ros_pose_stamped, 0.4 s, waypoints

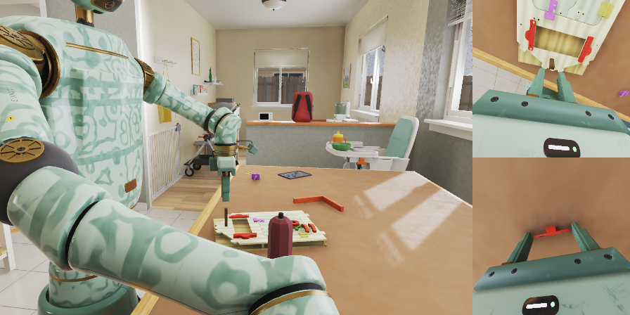R 539 -473 18, 0 -1 -100, -80 -60 1, 78. L 374 134 119, 0 0 -100, 26 -97 0, 25. Base. Camera 529 -715 410, -14 97 -20, 99 14 0
right_pose: {position: {x: 0.5387, y: -0.4726, z: 0.0178}, orientation: {x: 0.895, y: -0.446, z: 0.000, w: 0.004}}
right_gripper: {position: 0.0777}
left_pose: {position: {x: 0.3735, y: 0.1342, z: 0.1186}, orientation: {x: -0.991, y: -0.132, z: -0.001, w: 0.001}}
left_gripper: {position: 0.0254}
base: {forward: 0.0000, left: 0.0000, turn_left: 0.000}

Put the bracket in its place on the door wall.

right_pose: {position: {x: 0.5381, y: -0.4723, z: 0.0172}, orientation: {x: 0.895, y: -0.446, z: 0.001, w: 0.004}}
right_gripper: {position: 0.0556}
left_pose: {position: {x: 0.3734, y: 0.1342, z: 0.1186}, orientation: {x: -0.991, y: -0.132, z: -0.001, w: 0.000}}
base: {forward: 0.0000, left: -0.0002, turn_left: 0.000}
